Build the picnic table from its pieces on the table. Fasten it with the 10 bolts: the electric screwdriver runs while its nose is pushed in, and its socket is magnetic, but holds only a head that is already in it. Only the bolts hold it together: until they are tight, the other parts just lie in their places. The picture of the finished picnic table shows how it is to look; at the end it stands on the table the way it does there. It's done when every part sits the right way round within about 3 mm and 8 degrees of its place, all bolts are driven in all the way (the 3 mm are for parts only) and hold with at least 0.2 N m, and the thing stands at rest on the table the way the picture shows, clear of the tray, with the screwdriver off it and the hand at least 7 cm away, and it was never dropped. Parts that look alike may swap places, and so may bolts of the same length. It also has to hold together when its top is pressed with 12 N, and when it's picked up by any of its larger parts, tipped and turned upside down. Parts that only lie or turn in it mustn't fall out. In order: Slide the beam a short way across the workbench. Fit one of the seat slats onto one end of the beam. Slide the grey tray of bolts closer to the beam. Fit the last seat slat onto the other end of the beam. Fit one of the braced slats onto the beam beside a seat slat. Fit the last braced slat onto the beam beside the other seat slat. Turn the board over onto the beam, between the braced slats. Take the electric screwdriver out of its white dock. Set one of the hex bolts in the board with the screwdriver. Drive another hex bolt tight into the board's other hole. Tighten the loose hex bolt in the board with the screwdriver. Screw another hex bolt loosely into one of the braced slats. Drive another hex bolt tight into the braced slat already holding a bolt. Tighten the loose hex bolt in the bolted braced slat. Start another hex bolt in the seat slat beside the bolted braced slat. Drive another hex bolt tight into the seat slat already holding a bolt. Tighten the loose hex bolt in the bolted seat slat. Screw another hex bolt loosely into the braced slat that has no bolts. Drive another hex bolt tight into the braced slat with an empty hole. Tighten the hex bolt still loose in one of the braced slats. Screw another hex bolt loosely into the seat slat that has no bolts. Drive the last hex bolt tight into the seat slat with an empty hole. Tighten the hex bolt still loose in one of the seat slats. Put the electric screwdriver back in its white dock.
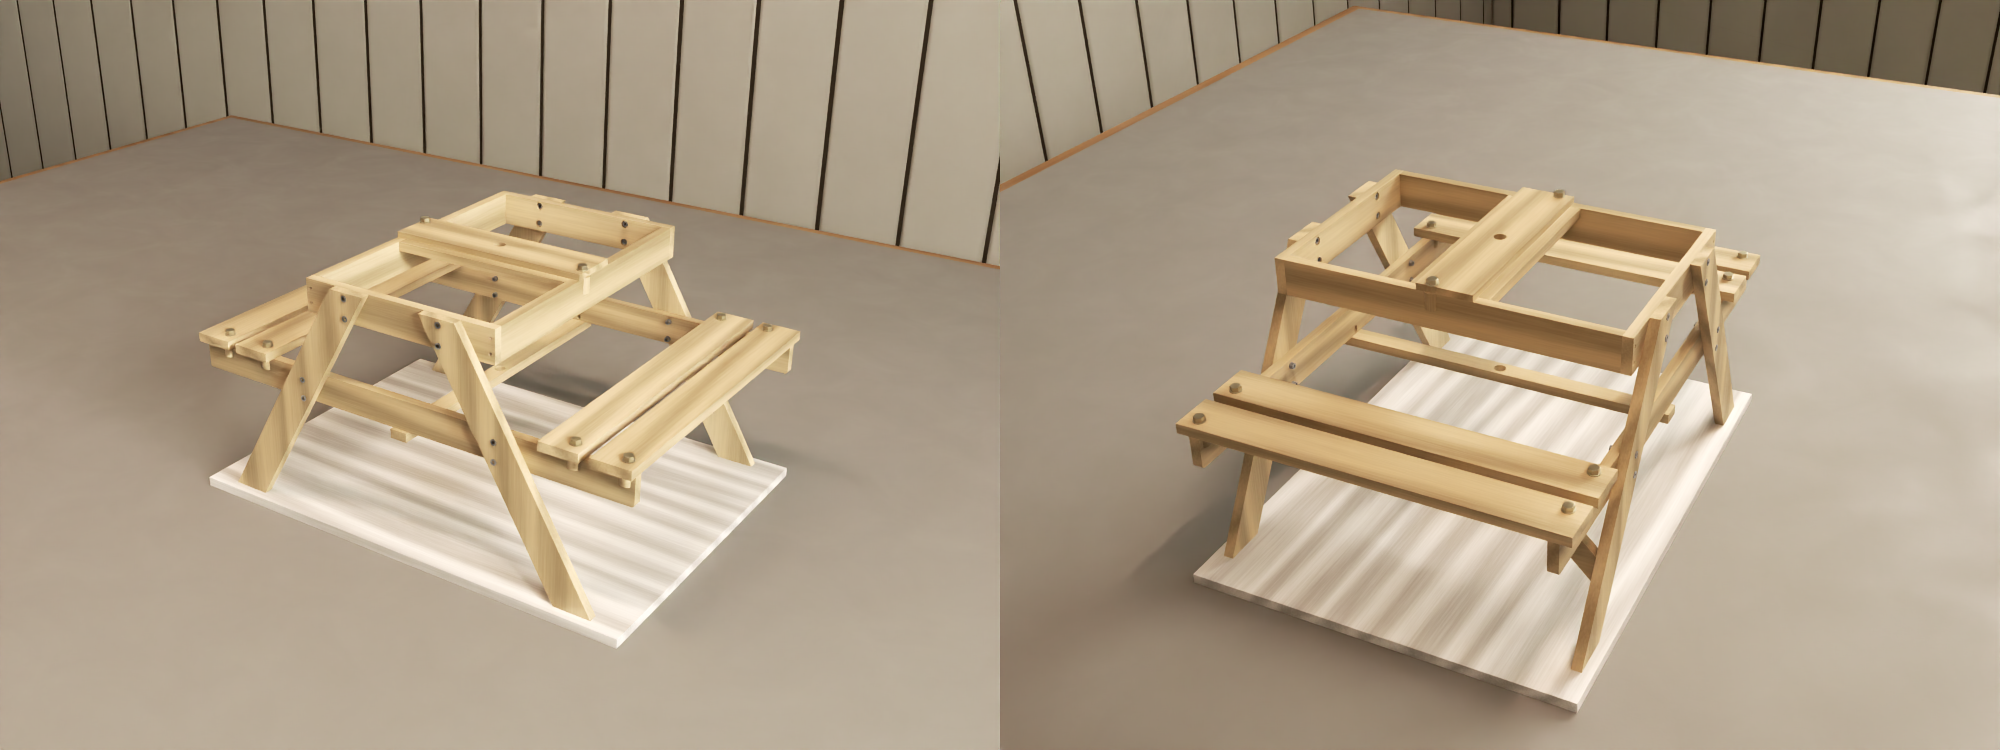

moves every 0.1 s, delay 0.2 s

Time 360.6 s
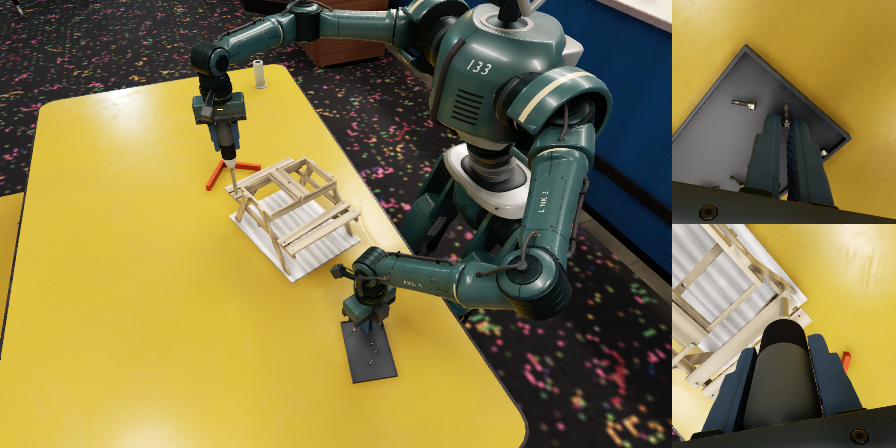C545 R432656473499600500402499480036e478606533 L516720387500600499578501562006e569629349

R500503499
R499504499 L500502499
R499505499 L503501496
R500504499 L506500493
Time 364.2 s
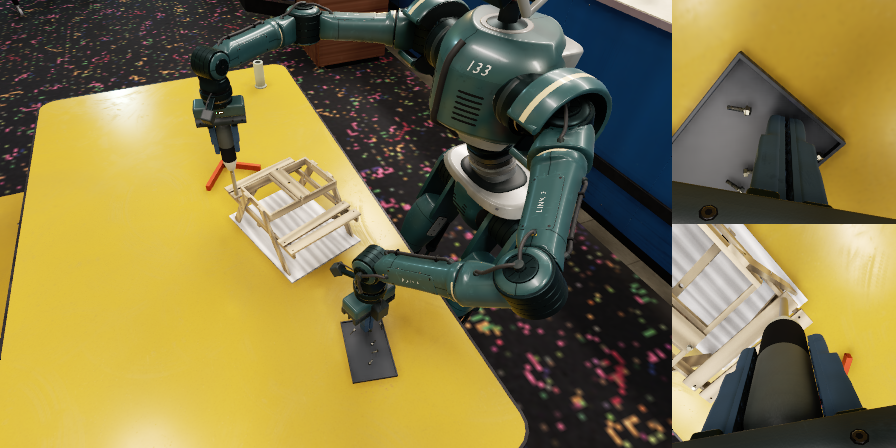C545 R432658473500600500402500480036e478607533 L515720388500600499578501562001e568629349

L498471498503487499500
R500505500 L499468497506477497500
L498468497508472497500
L498470497508470496500e512487493
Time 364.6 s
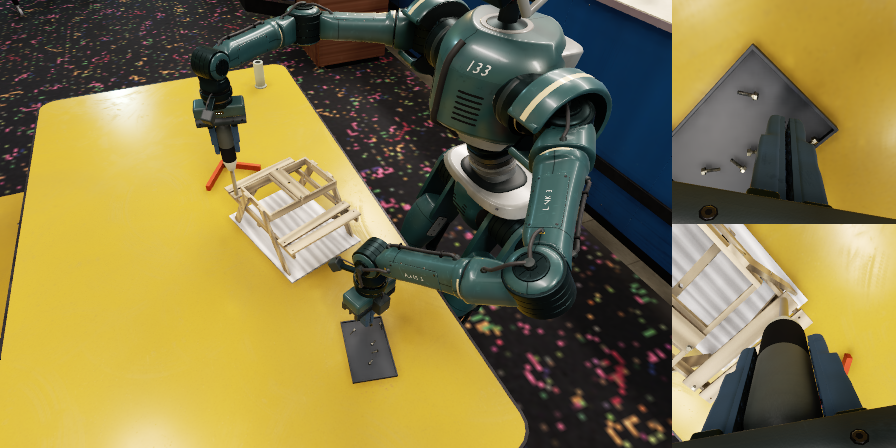C545 R432658473500600500402500480036e478607533 L515710388500600502569498573001e571625347

L498470497507469494500
L497470497507469494500
L497470497507470493500
L497470496508470492500
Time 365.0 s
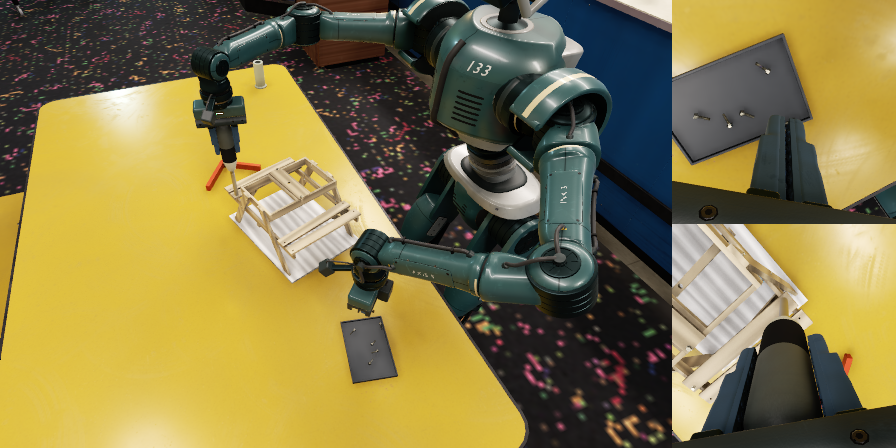C545 R432658473500600500402500480036e478607533 L514696387503599514529486595001e576620344

L497470497507470491500
R500505500 L497470498507471490500
L497469498507471489500e503488498
L497469497506471489500
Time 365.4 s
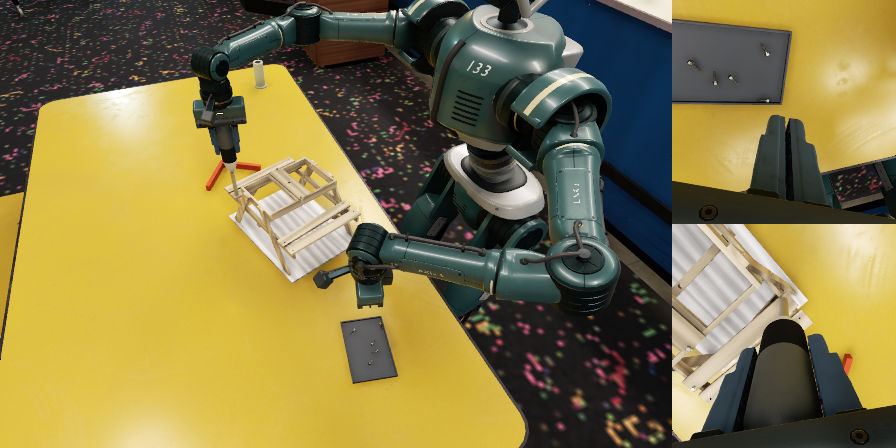C545 R432658473500600500402500480036e478607533 L514685386505597525488475596001e579617343

L497470496506472488500
L497470496506472486500
L496469497506472485500
L496469498506472485500
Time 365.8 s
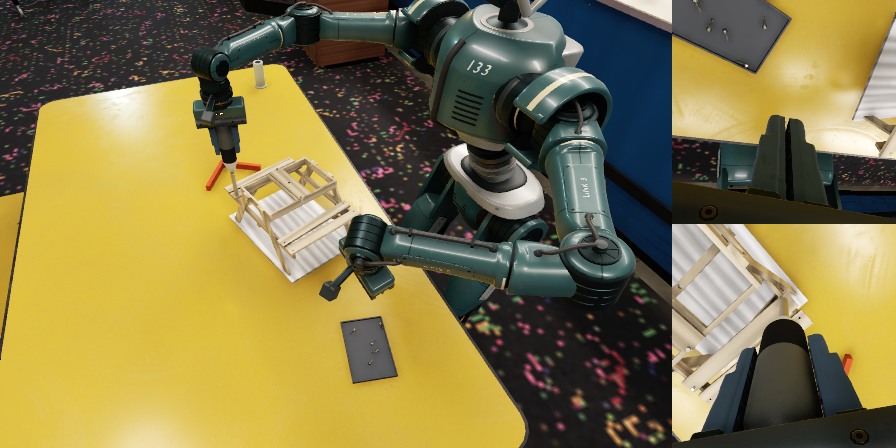C545 R432658473500600500402500480036e478607533 L512671385507592538444472578001e580613342

L497470497506473485500
R500505499 L498470496505475484500
L498474496504479485500
L497479498504483488500e498491500
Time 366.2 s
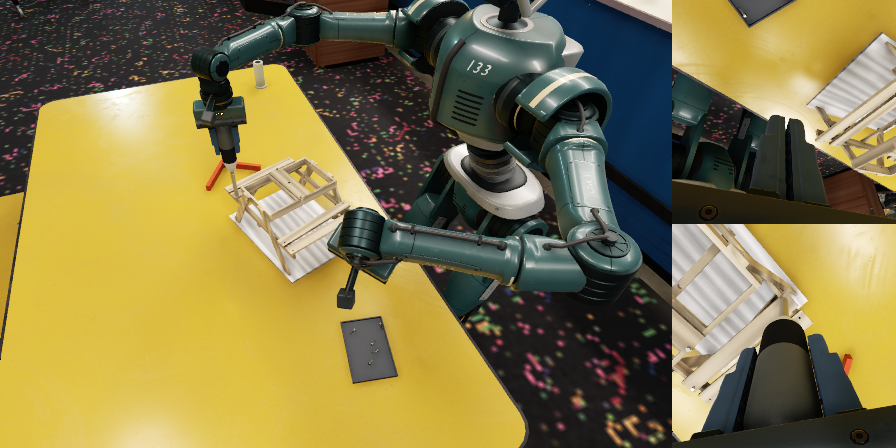C545 R432658473500600500402500480036e478607533 L511656383508586551410485541001e580609342

R500504500 L498485499503487491500
L499490499502491494500
L500496499501495497500
hold
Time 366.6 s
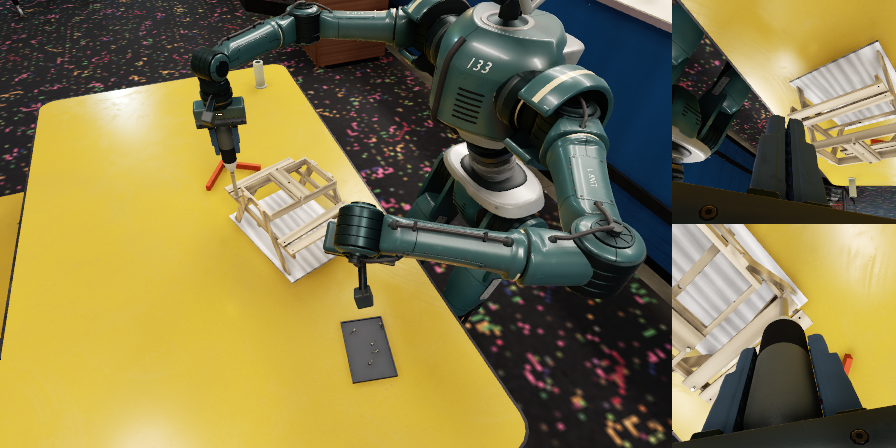C545 R432658473500600500402500480036e478606533 L510648383510582557402498519001e580606342

L499500500
hold
hold
hold
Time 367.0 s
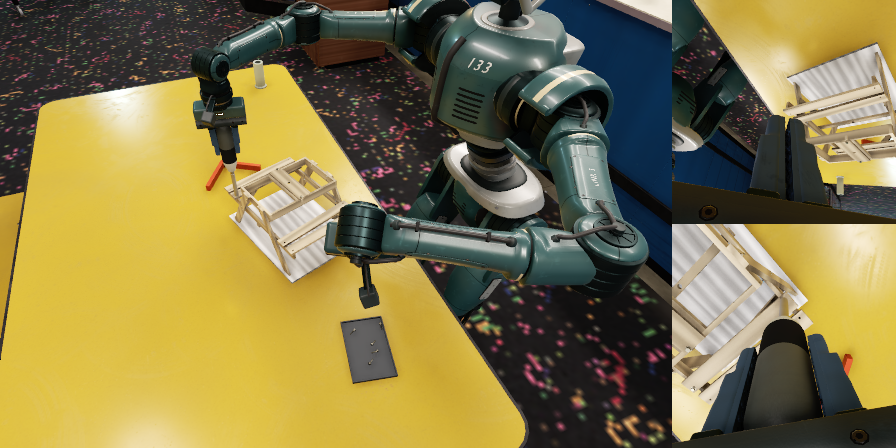C545 R432658473500600500402500480036e478607533 L510646382509581558401500515001e580606342

R500502500
R500499500
R502498502498500502500
R507500505495500505500
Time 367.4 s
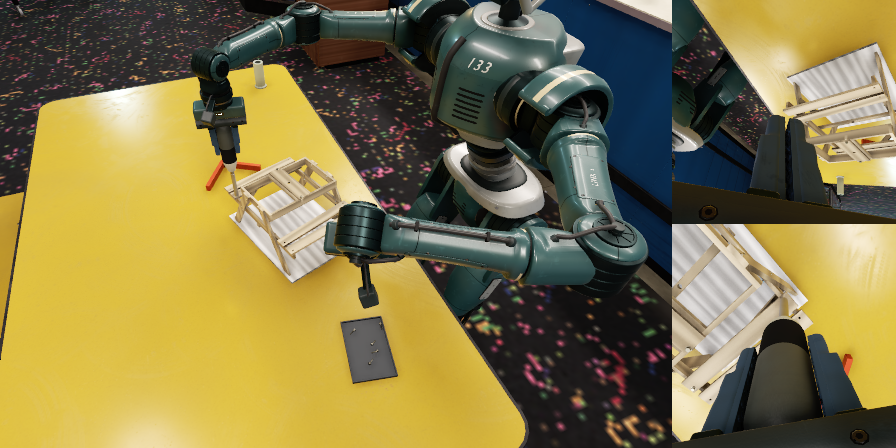C545 R432658473500600500402500480036e478607533 L510646382509581558401500515001e580606342

R511500509492500509500
R513501512490500511500
R513503512490500511500
R513504512490500511500
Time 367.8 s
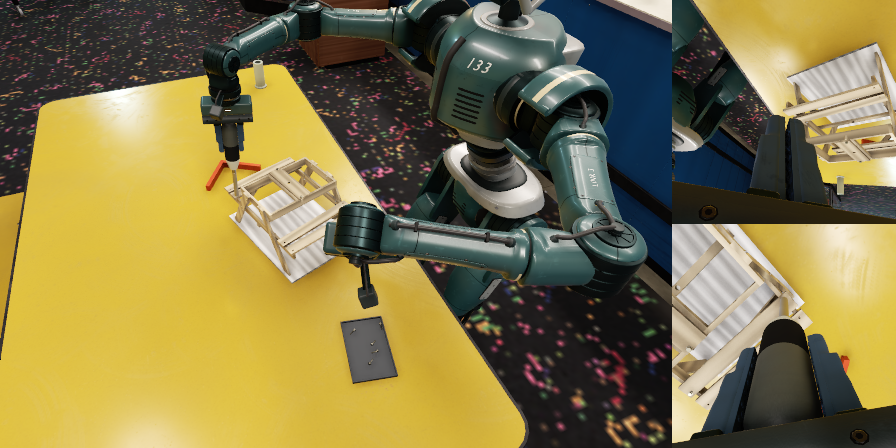C545 R436658476489599492403488480036e481608548 L510646382509581558401500515001e580606342

R512504511491500510500
R510504509492500509500
R507502506495500506500
R503499503
